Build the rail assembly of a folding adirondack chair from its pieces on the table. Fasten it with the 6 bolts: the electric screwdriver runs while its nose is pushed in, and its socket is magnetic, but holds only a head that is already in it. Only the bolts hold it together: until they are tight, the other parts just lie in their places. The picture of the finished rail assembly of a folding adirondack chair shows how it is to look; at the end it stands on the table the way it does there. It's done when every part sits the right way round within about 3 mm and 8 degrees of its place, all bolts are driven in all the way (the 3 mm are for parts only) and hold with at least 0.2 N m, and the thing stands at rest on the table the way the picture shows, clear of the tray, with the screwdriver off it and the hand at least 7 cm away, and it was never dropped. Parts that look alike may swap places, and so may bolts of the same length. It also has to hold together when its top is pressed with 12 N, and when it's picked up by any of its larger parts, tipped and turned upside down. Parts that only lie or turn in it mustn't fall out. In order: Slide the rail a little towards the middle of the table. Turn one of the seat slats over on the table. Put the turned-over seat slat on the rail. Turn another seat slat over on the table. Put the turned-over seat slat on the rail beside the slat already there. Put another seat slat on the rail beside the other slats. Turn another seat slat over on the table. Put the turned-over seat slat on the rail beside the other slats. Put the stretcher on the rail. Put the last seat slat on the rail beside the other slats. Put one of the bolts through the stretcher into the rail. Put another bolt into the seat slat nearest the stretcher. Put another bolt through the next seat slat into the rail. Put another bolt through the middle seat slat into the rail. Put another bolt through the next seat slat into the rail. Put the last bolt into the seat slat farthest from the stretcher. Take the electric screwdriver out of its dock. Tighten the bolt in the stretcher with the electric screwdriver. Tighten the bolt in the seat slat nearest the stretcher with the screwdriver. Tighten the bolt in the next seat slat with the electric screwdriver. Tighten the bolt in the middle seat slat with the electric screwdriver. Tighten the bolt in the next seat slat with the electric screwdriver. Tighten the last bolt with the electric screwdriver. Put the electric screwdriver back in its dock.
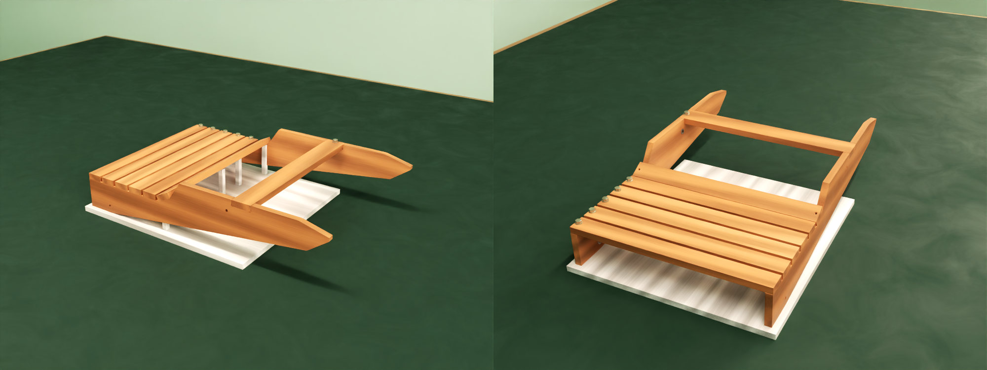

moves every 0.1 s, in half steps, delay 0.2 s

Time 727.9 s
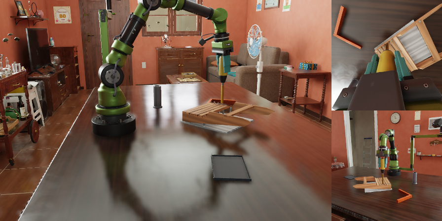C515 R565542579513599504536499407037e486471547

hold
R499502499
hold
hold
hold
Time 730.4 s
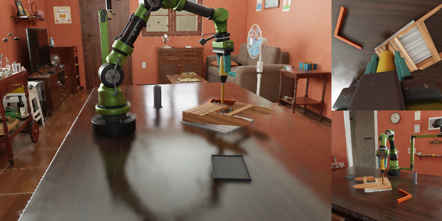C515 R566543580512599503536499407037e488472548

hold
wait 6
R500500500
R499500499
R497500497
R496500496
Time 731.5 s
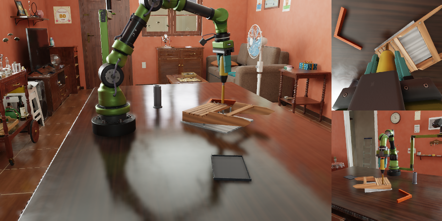C515 R566543580513599503536498407037e488472548

hold
R497502497
R497502497
hold
hold
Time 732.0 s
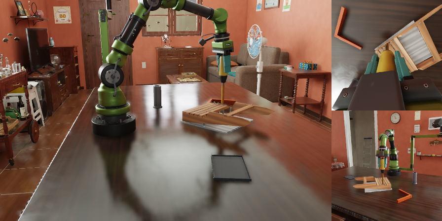C515 R565543580513599504536499407037e487471547

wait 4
R497502497
hold
R496502496
hold
hold
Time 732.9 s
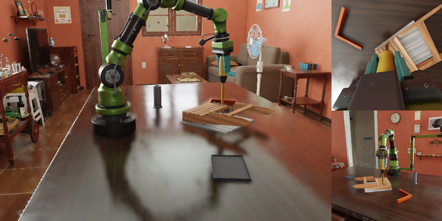C515 R565543579513599504536499407037e486471547

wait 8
R500502500
R501502501
R503502503
R503502503
hold
hold
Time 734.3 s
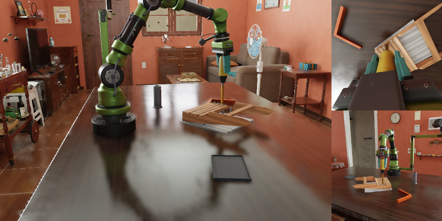C515 R565543579512599504536499407037e487471548

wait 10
R501500501
hold
hold
hold
R501502501
hold
hold
hold
R501502501
hold
hold
hold
hold
hold
hold
R501506501
hold
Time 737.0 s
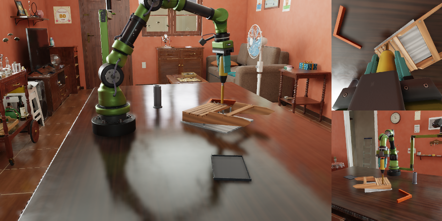C515 R565543579512599503536499407037e487471548

R501506501
R501506501
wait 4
R500500500
R500498500
R500498500
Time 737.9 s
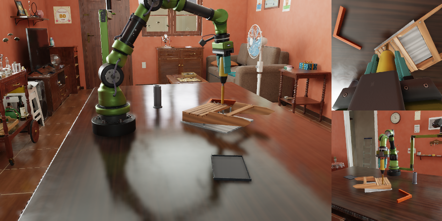C515 R565543580513599503536499407037e487471548

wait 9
R499500501
hold
hold
hold
hold
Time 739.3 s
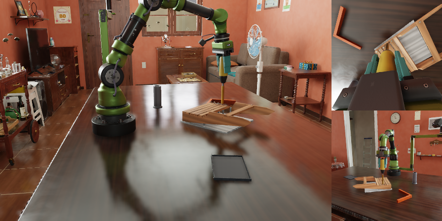C515 R565543580513599503536498407037e487471548

hold
hold
hold
R500502500
R500504500
R500506500
R500510500
R500510500
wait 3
R500508500
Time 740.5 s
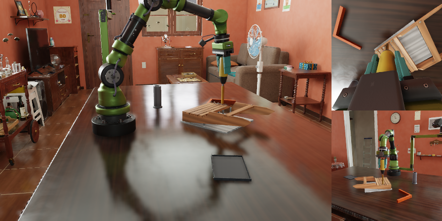C515 R565544580513599503536498407037e487471548

hold
hold
R500508500
hold
hold
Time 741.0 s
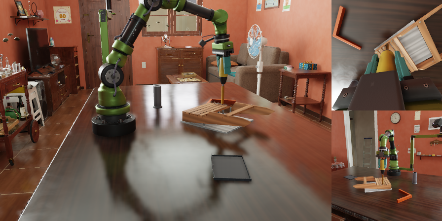C515 R565544580513599503536498407037e487471548

hold
hold
hold
R500508500
R499508499
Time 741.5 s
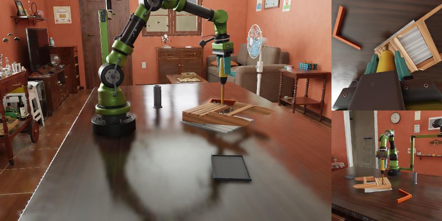C515 R565544580513599503536498407037e488471548

hold
hold
hold
hold
hold
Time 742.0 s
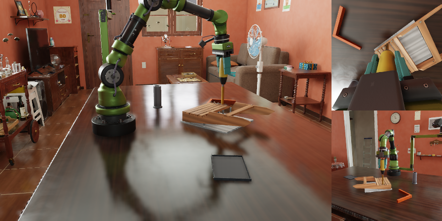C515 R565544580513599504536499407037e487471548

hold
hold
hold
hold
hold
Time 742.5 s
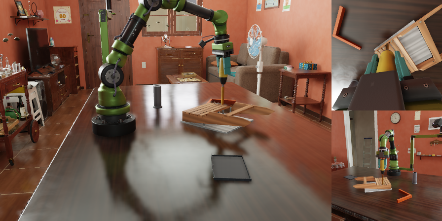C515 R565544580513599504536499407037e487471548

R500508500
hold
hold
hold
hold
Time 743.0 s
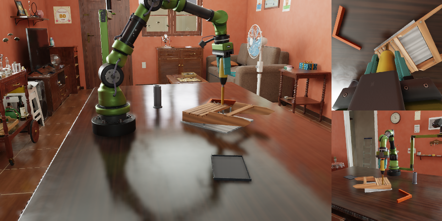C515 R565545580513599503536499407037e488471548

hold
R500508500
hold
hold
hold
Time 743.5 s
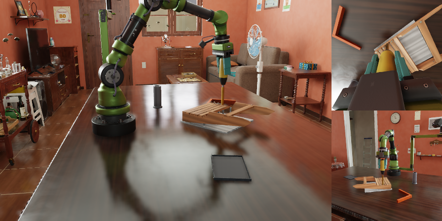C515 R565545580513599503536499407037e488472548

R500508500
hold
hold
hold
hold
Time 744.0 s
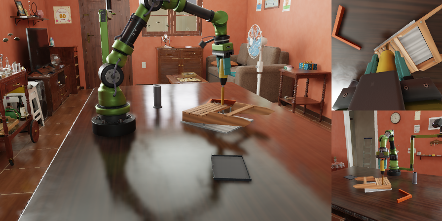C515 R565545580512599503537498407037e488472548

R500508500
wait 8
R500504500
R500502500
R500500500
R500498500
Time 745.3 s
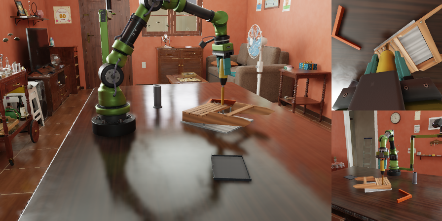C515 R565545580512599503536499407037e488472548

R500498500
hold
R500500500
hold
hold
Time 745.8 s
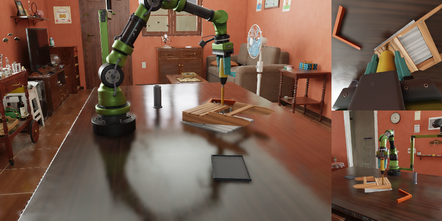C515 R565544580513599503536499407037e488472548

hold
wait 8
R495500494504500496500
R488502490510500491500
R480504481516500485500
R476504474522498480500
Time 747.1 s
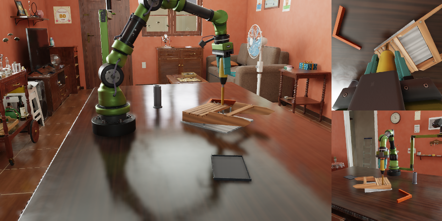C515 R564544579515599506536500407037e484469546

R472506469525500477500
R469508469525500477500
R470510470522500480500
R474512475519500482500
R482504484510500491500
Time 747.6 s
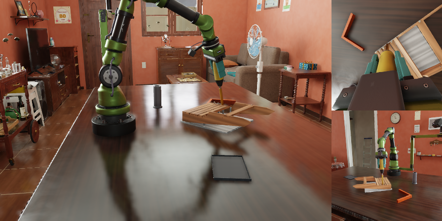C515 R557546571536589528538513409038e467462537

R493492495501500501500
R504480507493500510500
R513472518487500512500
R517474530481500518500
R521482540478500523500
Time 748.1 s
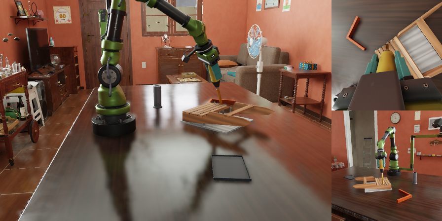C515 R555544569538587530539515409038e465462536

R525488548475500523500
R526488546475500523500
R522488539479502519500
R517490530484502515500
R510494520491500508500
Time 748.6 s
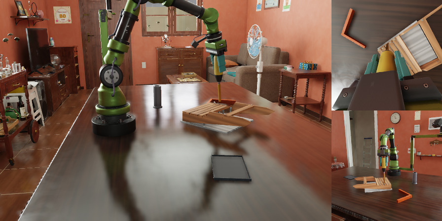C515 R561540581518598509536502407038e482468545

hold
hold
hold
R500496500
hold
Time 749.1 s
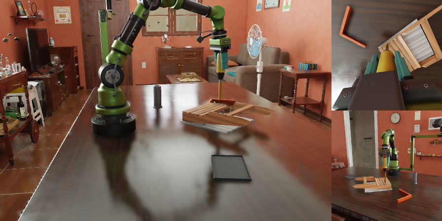C515 R563540584513599504536499407038e486471548

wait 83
R497502500
R494504500
R494508500
R494510500
R494508500
R497504500
